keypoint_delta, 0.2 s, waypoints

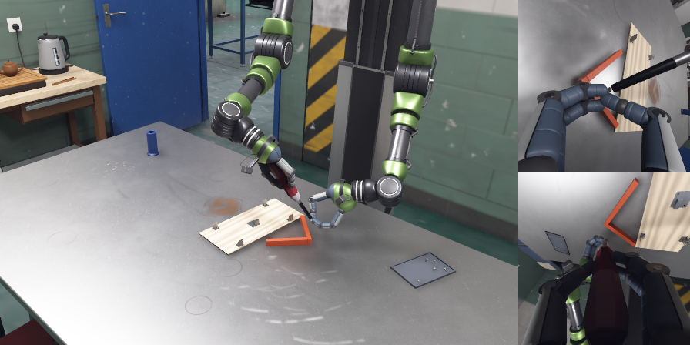R 85 634 1167, 53 85 8, -61 32 72, 19, tips 0 -18 144, 12 19 146, -12 18 146. L 168 773 1186, -72 69 -10, -62 -58 52, 0, tips 0 4 129, 12 -4 131, -12 -4 131. Base. Camera 836, 1 46 89, 100 -2 0

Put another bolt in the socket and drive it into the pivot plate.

R500499500491505511509496489t500520491i500483493m500486495 L500500500t500499499i500501499m500502499 B500500500
